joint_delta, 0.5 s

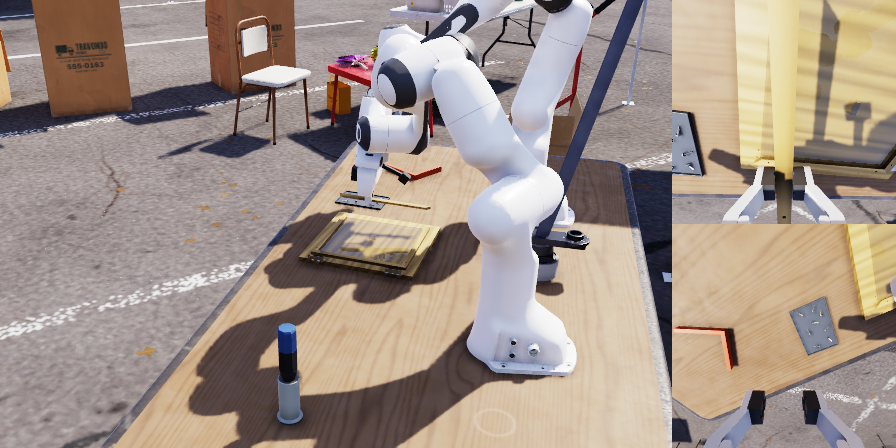R joints -2 -16 0 151 0 45 27, 468 -381 241, 1 0 -100, 50 87 1, 32. L joints 24 36 28 108 -29 42 -107, 467 -122 105, 5 3 -100, -7 100 2, 13. Camera 34 1705 901, 25 -87 -43, -96 -28 0

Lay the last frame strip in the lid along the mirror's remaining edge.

R500500500500500501500500 L481547517480498487409496
